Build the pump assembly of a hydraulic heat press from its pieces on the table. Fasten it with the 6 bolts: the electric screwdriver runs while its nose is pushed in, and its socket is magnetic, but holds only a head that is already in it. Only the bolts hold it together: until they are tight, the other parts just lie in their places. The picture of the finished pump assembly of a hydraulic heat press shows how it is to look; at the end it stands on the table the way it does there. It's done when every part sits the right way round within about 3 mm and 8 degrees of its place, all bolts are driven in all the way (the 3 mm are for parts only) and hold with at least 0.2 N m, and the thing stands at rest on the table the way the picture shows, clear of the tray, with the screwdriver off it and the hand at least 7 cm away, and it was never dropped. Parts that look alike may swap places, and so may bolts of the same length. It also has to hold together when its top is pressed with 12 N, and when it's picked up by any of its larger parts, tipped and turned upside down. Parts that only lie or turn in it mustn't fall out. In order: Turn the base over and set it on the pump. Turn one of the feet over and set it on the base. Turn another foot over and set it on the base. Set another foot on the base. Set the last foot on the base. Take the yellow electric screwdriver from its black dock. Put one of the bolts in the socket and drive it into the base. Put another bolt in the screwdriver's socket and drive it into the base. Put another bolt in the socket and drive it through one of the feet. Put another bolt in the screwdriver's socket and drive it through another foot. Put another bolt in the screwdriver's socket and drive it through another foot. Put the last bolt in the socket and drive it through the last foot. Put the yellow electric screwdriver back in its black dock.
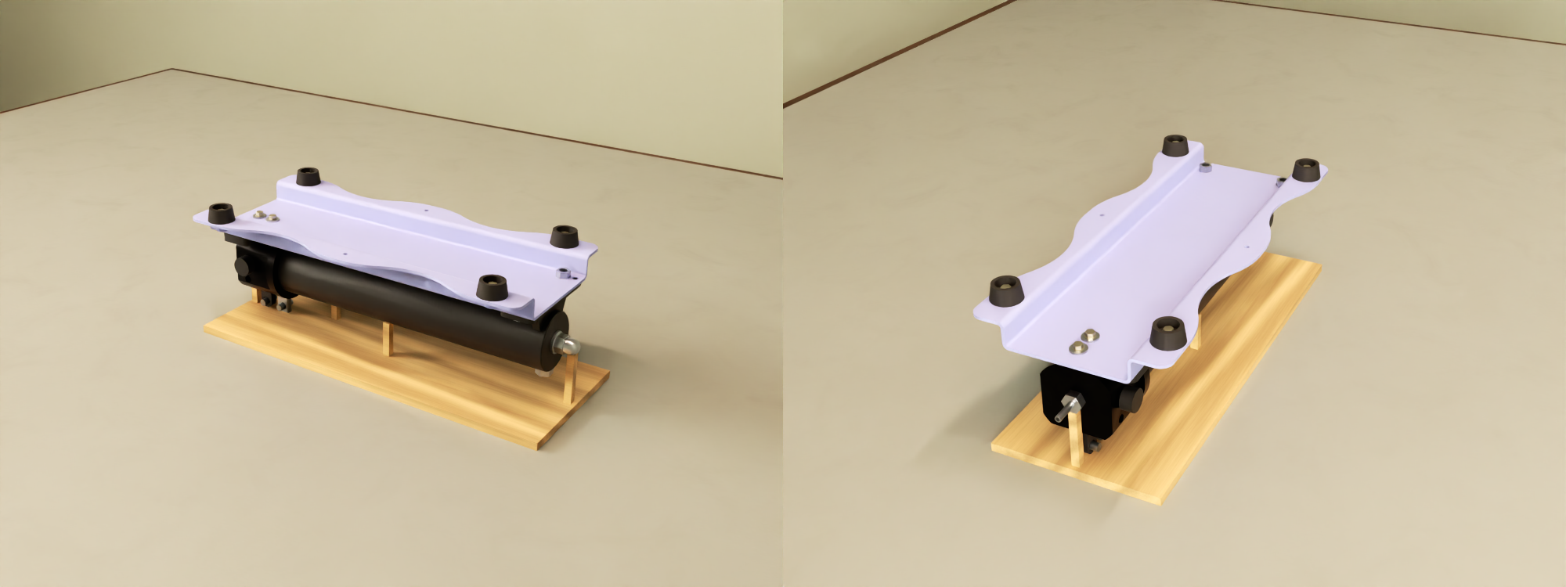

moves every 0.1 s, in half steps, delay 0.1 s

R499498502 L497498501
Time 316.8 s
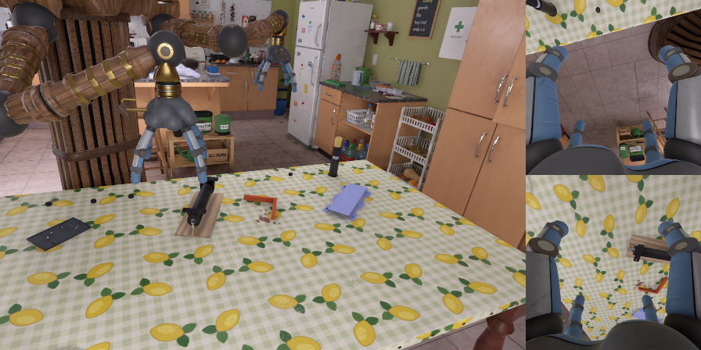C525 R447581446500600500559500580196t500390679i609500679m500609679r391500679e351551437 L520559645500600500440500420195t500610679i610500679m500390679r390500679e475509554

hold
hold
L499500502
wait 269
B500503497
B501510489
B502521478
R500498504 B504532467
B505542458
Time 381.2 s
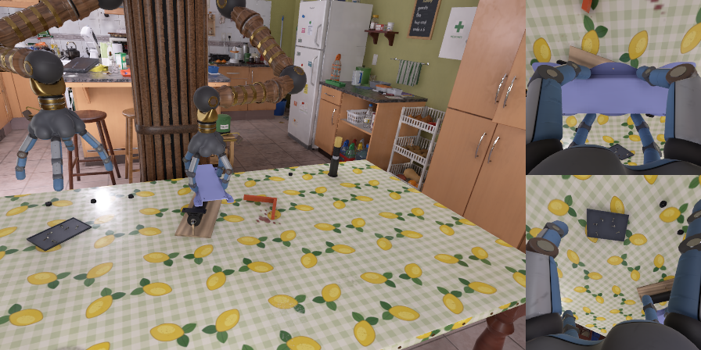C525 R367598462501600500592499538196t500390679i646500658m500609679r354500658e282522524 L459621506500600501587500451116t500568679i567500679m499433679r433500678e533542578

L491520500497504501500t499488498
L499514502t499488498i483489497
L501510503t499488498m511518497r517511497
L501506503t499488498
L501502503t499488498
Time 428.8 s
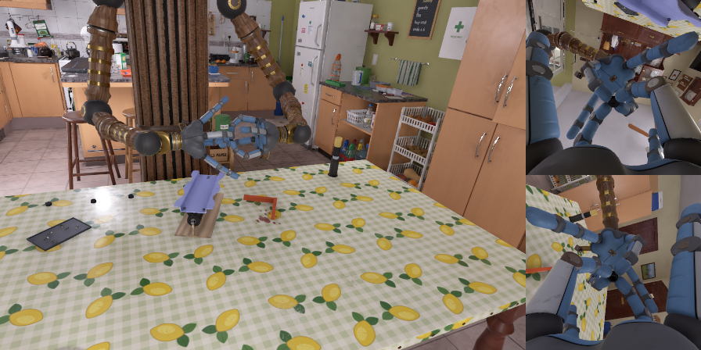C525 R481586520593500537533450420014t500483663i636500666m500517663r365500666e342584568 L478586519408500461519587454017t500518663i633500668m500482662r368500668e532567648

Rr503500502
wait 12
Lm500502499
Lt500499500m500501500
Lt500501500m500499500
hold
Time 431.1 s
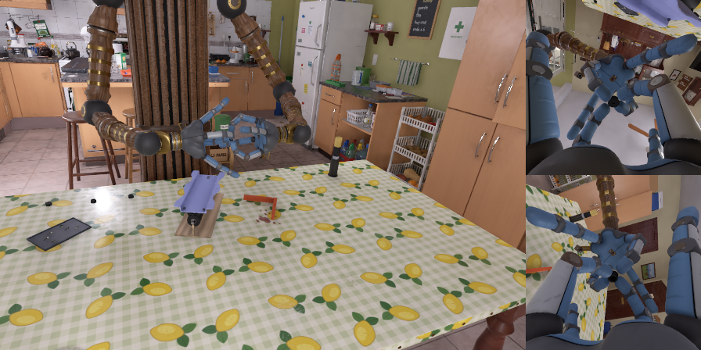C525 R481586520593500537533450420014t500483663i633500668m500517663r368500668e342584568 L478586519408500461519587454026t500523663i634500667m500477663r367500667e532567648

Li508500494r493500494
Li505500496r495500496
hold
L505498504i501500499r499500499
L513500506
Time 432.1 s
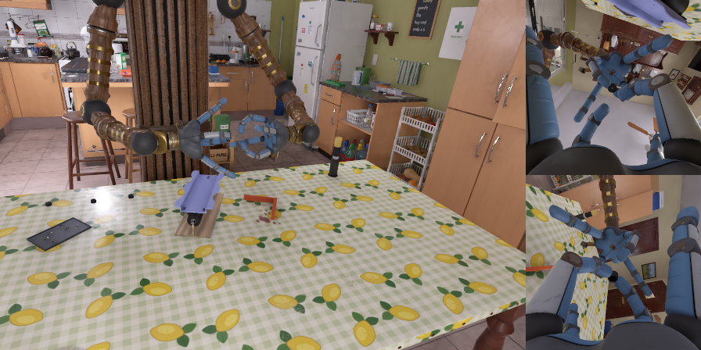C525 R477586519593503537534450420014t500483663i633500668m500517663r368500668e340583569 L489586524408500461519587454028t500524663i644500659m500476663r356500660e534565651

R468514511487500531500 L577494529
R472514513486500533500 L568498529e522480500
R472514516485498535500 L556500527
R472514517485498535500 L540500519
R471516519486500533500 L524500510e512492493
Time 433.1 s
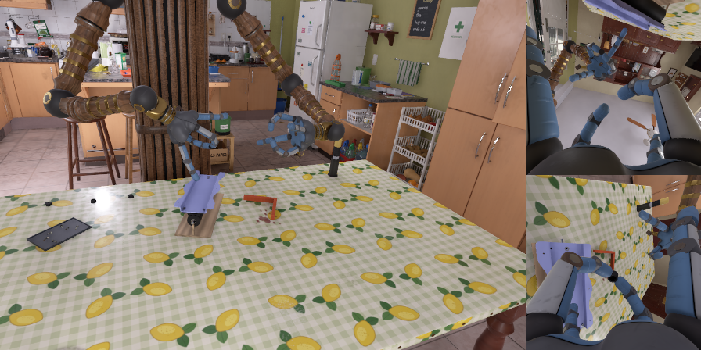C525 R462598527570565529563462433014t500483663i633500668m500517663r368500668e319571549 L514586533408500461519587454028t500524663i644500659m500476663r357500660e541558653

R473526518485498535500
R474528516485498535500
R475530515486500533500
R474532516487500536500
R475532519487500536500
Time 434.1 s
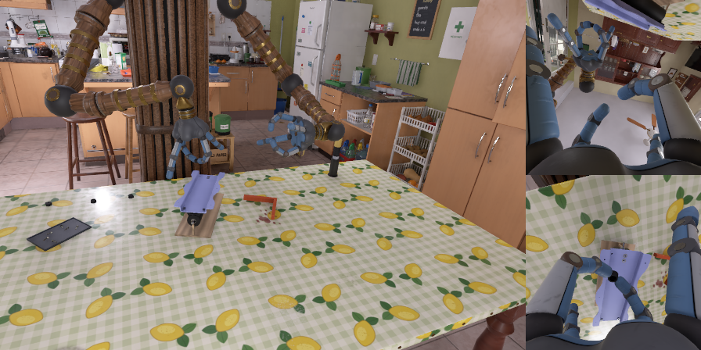C525 R446617534512599505579494440014t500483663i633500668m500517663r368500668e335564529 L514586533408500461519587454028t500524663i644500659m500476663r357500660e541558653

R489544508495500511500
R493536505498500504500
R495522502
R497510501
hold
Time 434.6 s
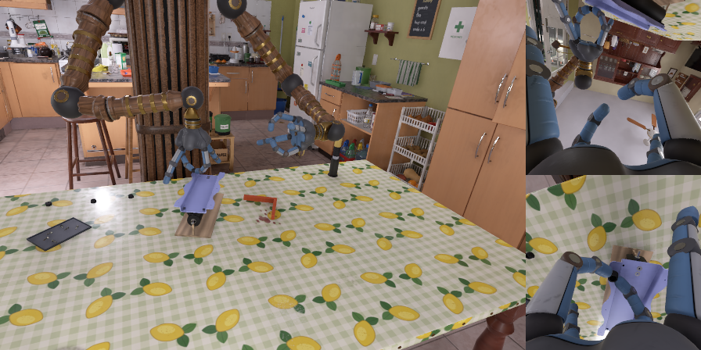C525 R443628535500600500580500440014t500483663i633500668m500517663r368500668e339565529 L514586533408500461519587454028t500524663i644500659m500476663r357500660e541558653

hold
hold
hold
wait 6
R499502502
R499504502
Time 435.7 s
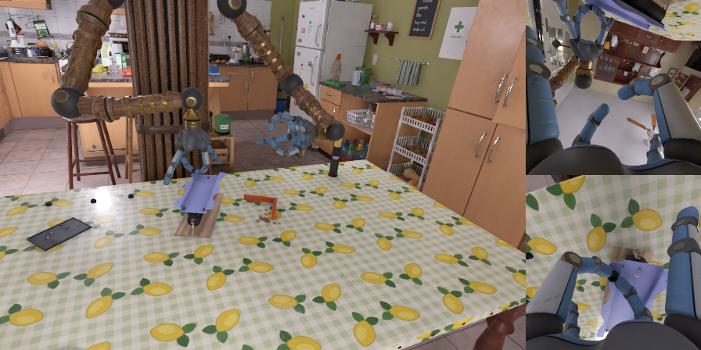C525 R444628535500600500580500440014t500483663i633500668m500517663r368500668e339565529 L514586533408500461519587454028t500524663i644500659m500476663r357500660e541558653

R496504503
hold
R497502501
Rt500501500
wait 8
R498500499
R500498500
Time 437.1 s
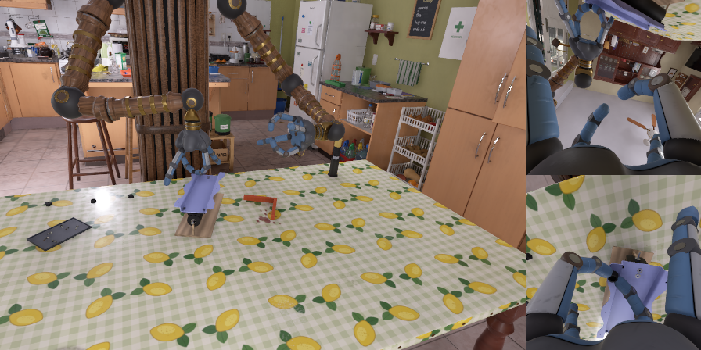C525 R444629536500600500580500440014t500484662i633500668m500517662r368500668e339565529 L514586533408500461519587454028t500524663i644500659m500476663r357500660e541558653

hold
R497502501
hold
R497502501
hold
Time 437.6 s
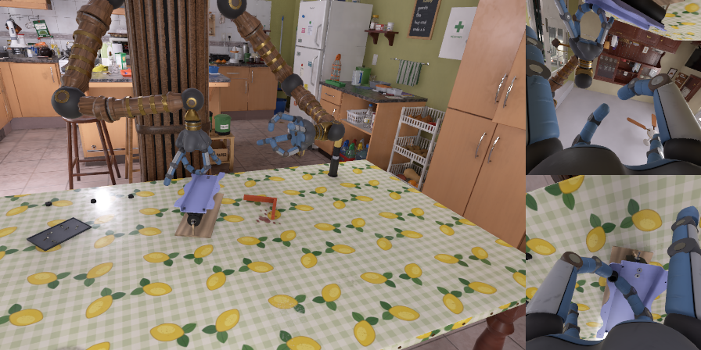C525 R444629536500600500580500440014t500483663i633500668m500517662r368500668e340565529 L514586533408500461519587454028t500524663i644500659m500476663r357500660e541558653

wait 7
R497500501
R499498502
hold
R497502501
hold
hold
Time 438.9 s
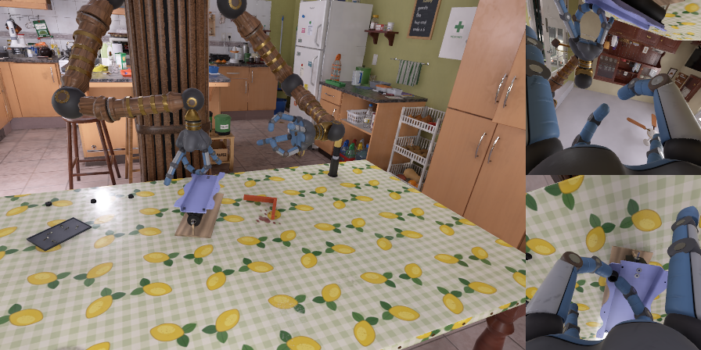C525 R444629536500600501580500440014t500483663i633500668m500517663r368500668e340565529 L514586533408500461519587454028t500524663i644500659m500476663r357500660e541558653

hold
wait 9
R498498499
R498500499
R496502498
hold
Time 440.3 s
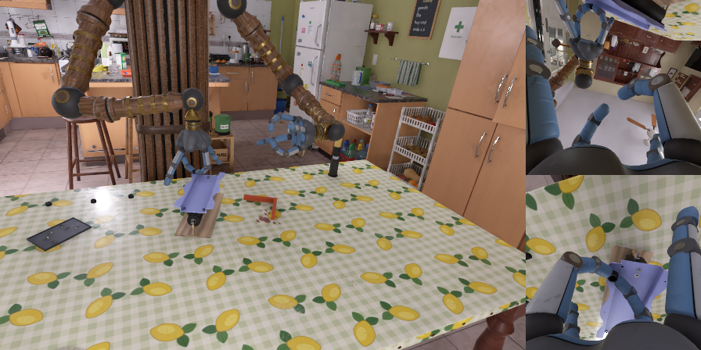C525 R444629535500600501580500440014t500483663i633500668m500517663r368500668e340565529 L514586533408500461519587454028t500524663i644500659m500476663r357500660e541558653

R497502501
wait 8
R497500501
R499496502
R499498502
R498502504t500502499
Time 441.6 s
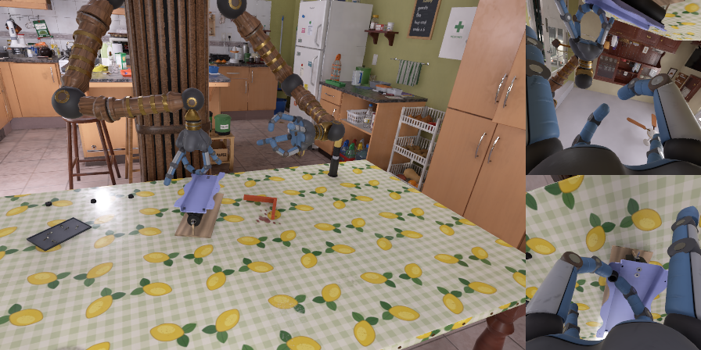C525 R444629535500600500580500440014t500483663i633500668m500517663r368500668e340565529 L514586533408500461519587454028t500524663i644500659m500476663r357500660e541558653

hold
R497502501
hold
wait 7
R497498501
hold
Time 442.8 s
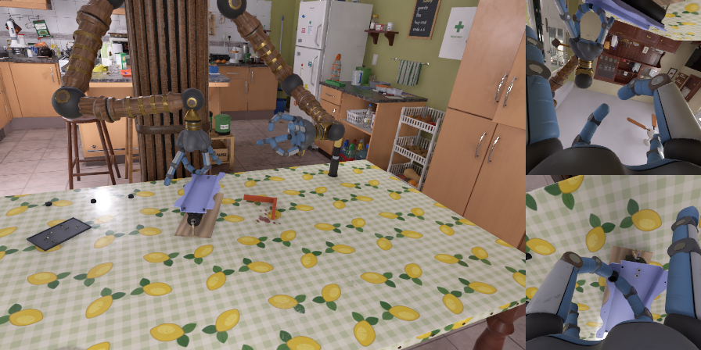C525 R444629536500600501580500440014t500484663i633500668m500517663r368500668e340565529 L514586533408500461519587454028t500524663i644500659m500476663r357500660e541558653

R497500501
R497502501
hold
R497502501
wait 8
R497500501
R497498501
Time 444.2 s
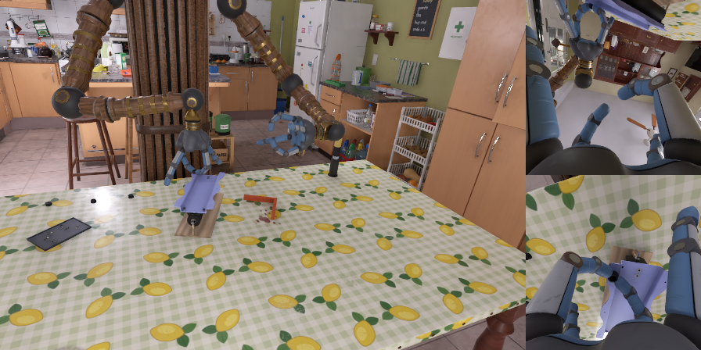C525 R444629536500600500580500440014t500484663i633500668m500517663r368500668e340565529 L514586533408500461519587454028t500524663i644500659m500476663r357500660e541558653

R497500501
R496502503
hold
R497502501
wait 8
R497500501
R497498501
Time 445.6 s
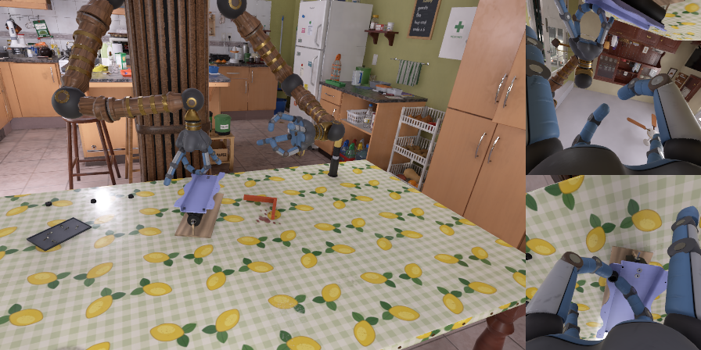C525 R444629536500600500580500440014t500484663i633500668m500517663r368500668e340565530 L514586533408500461519587454028t500524663i644500659m500476663r357500660e541558653

hold
R499500502t500501499
R498502504
hold
hold
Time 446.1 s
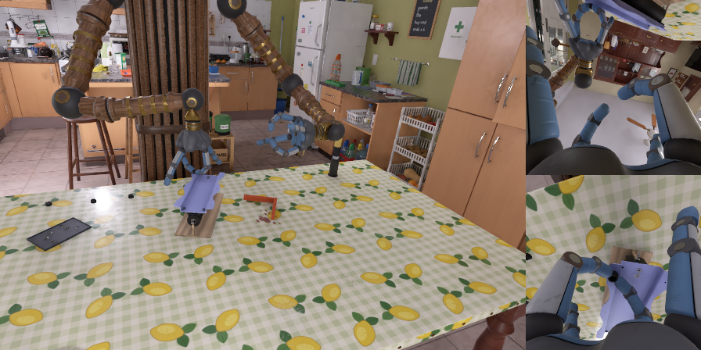C525 R444629536500600500580500440014t500484662i633500668m500517662r368500668e340566530 L514586533408500461519587454028t500524663i644500659m500476663r357500660e541558653

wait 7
R497500501
R498498499
hold
R498500499
R497502501
hold
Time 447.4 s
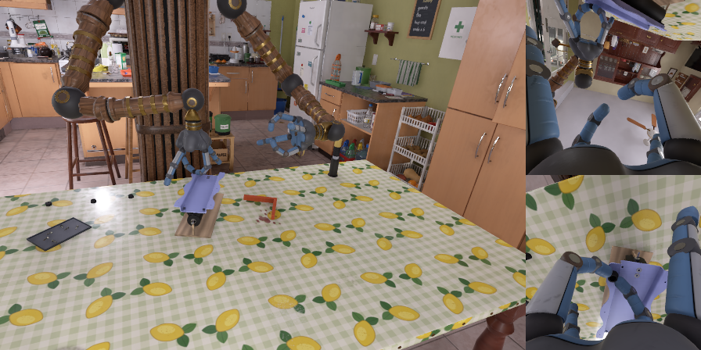C525 R444629536500600501580500440014t500483663i633500668m500517662r368500668e340566530 L514586533408500461519587454028t500524663i644500659m500476663r357500660e541558653

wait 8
R499500502
R499498502
hold
R497502501
hold
hold
hold
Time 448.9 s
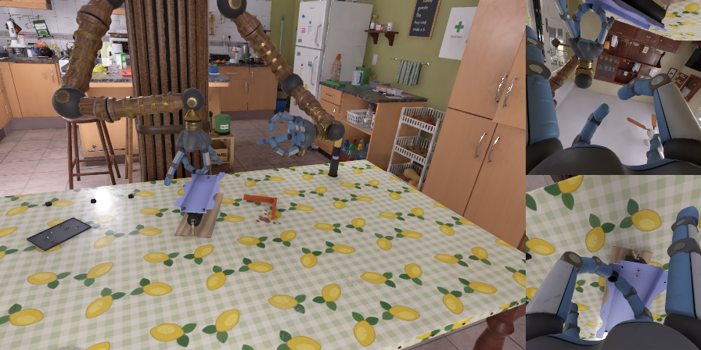C525 R444629536500600501580500440014t500484662i633500668m500517662r368500668e340566530 L514586533408500461519587454028t500524663i644500659m500476663r357500660e541558653

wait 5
Rt500501500
hold
R497498501
hold
R497502501
R497504501
hold
hold
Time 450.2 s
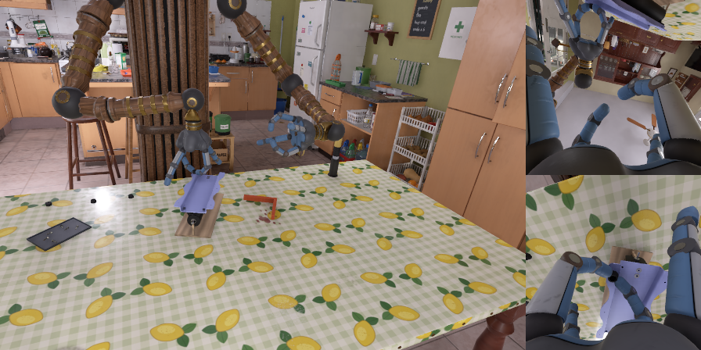C525 R444629536500600500580500440014t500484662i633500668m500517662r368500668e340566530 L514586533408500461519587454028t500524663i644500659m500476663r357500660e541558653

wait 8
R497500501
R497498501
hold
R497502501
hold
hold
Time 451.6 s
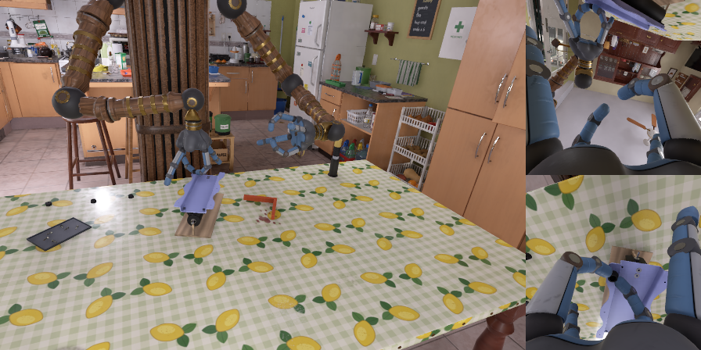C525 R444629536500600501580500440014t500483663i633500668m500517662r368500668e340566530 L514586533408500461519587454028t500524663i644500659m500476663r357500660e541558653

hold
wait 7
R498498499
hold
R497500501
R497502501
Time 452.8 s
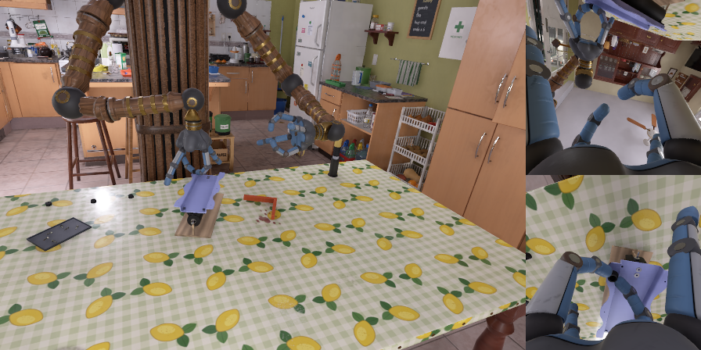C525 R444629535500600501580500440014t500483663i633500668m500517662r368500668e340566530 L514586533408500461519587454028t500524663i644500659m500476663r357500660e541558653

hold
hold
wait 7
Rm501497498
R496498500
hold
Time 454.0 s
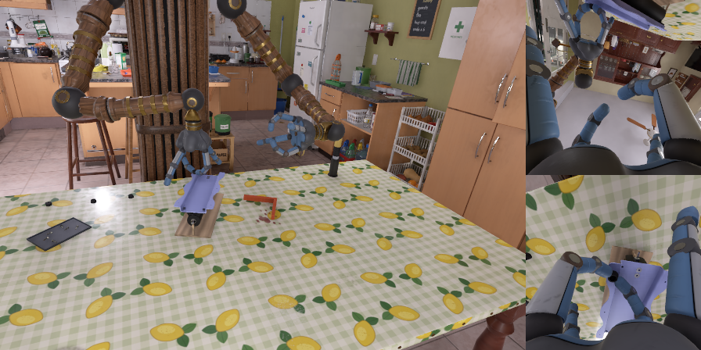C525 R444629535500600501580500440014t500483663i633500668m500517662r368500668e340566530 L514586533408500461519587454028t500524663i644500659m500476663r357500660e541558653

R498500499m500497498
R498502499
hold
Rm499497498
hold
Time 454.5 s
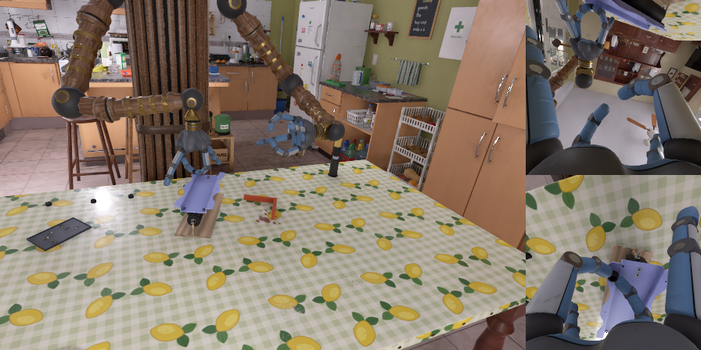C525 R444629535500600501580500440014t500483663i633500668m501517662r368500668e340565530 L514586533408500461519587454028t500524663i644500659m500476663r357500660e541558653

hold
Rm500497498
hold
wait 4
R498498504
hold
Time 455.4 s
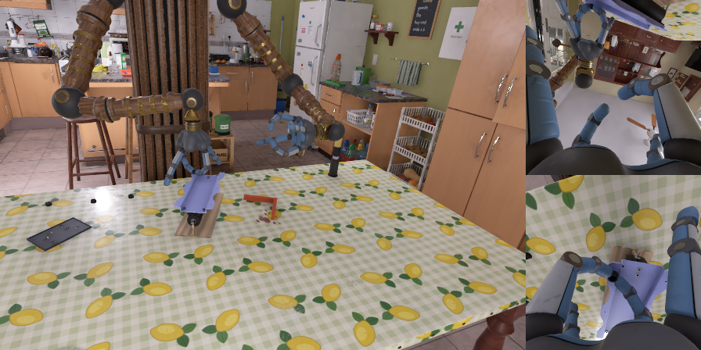C525 R444629535500600501580500440014t500483663i633500668m500517662r368500668e340565530 L514586533408500461519587454028t500524663i644500659m500476663r357500660e541558653

R499502502
R497504501
Re503496493
hold
hold
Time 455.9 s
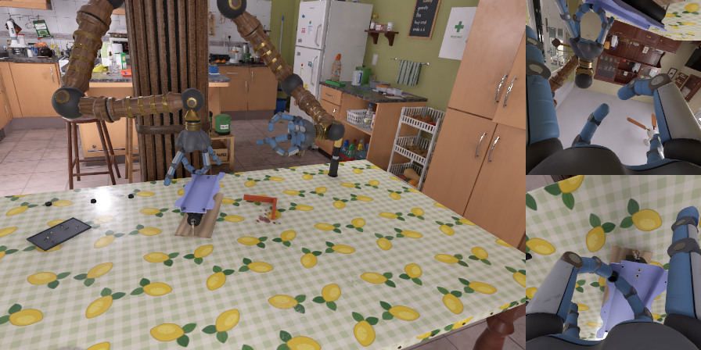C525 R444629535500600500580500440014t500484662i633500668m500517662r368500668e340565529 L514586533408500461519587454028t500524663i644500659m500476663r357500660e541559653

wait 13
Ri504500497m500498499
Ri501500499m500499500
Rt500499500i501500500m500501500
Rt500498500m500502500
Rt500497500i501500499m500503500
Rt500497500i499500501m500503500
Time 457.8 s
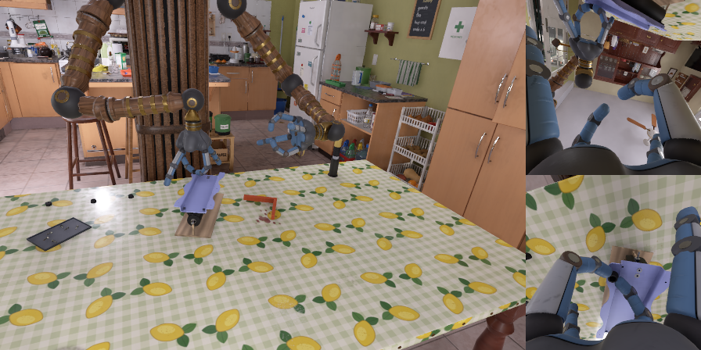C525 R444629535500600500580500440016t500483662i633500668m500518662r368500668e340565529 L514586533408500461519587454028t500524663i644500659m500476663r357500660e541559653

Rt500494501i502500499m500506501r497500498
Rt500493502i508500494m500507502r491500494
Rt500494502m500507502r489500492
Rt500495502i509500492m500505502r491500493
Rm500501501r495500496
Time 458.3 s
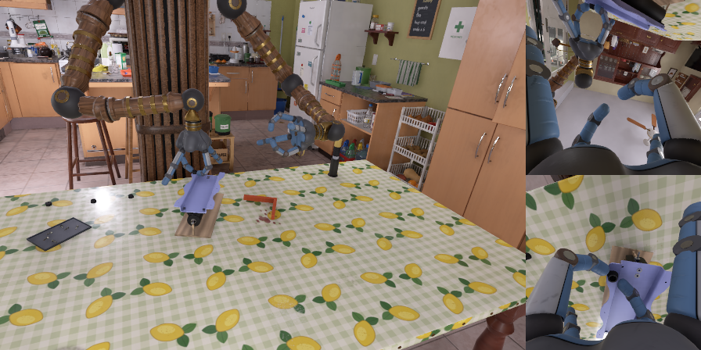C525 R444629535500600500580500440029t500477662i640500663m500525663r358500662e340565529 L514586533408500461519587454028t500524663i644500659m500476663r357500660e541559653

Ri505500496m500498500r496500496
R497498501t500497503i503500497
R497492501t500498503i505500496r497500497
R493482501i505500496r497500497
R479472497t500502500
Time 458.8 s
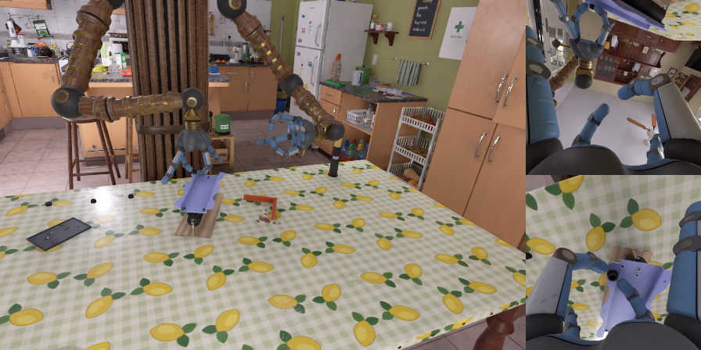C525 R444628535500600501580500440031t500473664i641500662m500524663r358500661e340565529 L514586533408500461519587454028t500524663i644500659m500476663r357500660e541559653

R460472492t500503499
R433488487r497500497
R411506481t500501499
R401514474r497500497
R400516472r497500497
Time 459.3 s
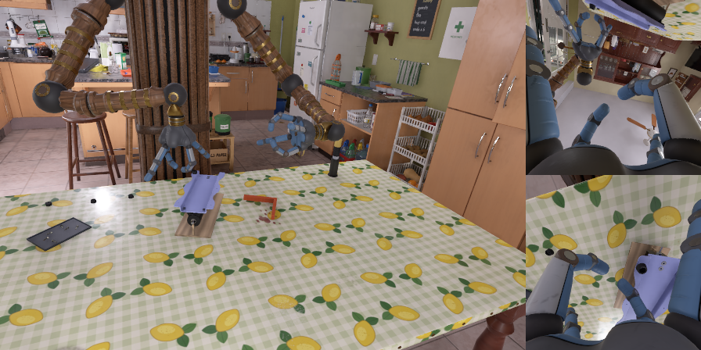C525 R427625531501600500580499440028t500476663i646500658m500524663r359500662e325561529 L514586533408500461519587454028t500524663i644500659m500476663r357500660e541559653

R403516475r497500497
R406514479r494500495
R406514479r493500494
R406516479r495500496
R404516478r497500497
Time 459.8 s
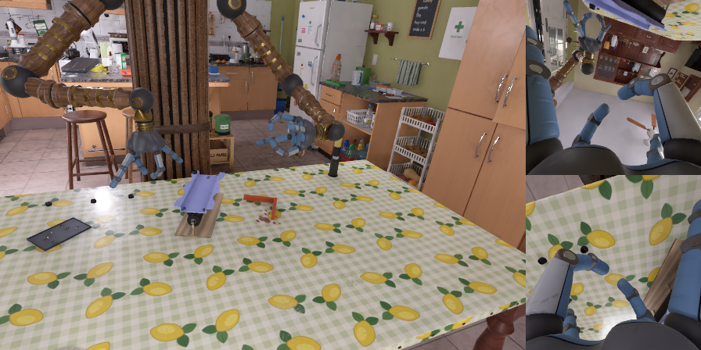C525 R401630524501600500580499440028t500476663i646500658m500524663r356500659e299551533 L514586533408500461519587454028t500524663i644500659m500476663r357500660e541559653

R404514478
R407512477
R409512478
R405512481
R403512480499502502500
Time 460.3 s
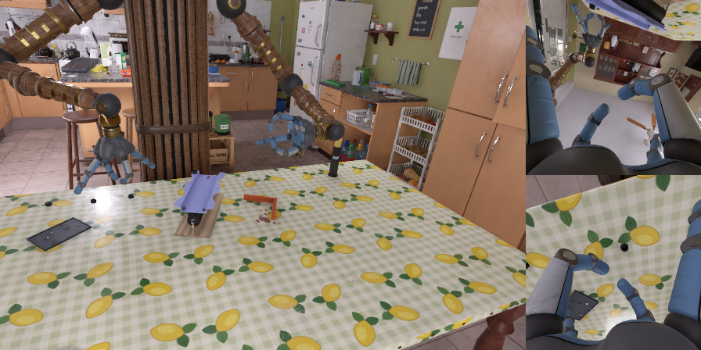C525 R375634518501600500580500440028t500476663i646500658m500524663r354500657e279537541 L513586533408500461519587454028t500524663i644500659m500476663r357500660e541559653

R403512480
R403510480
R403512480
R402514477
R401514474
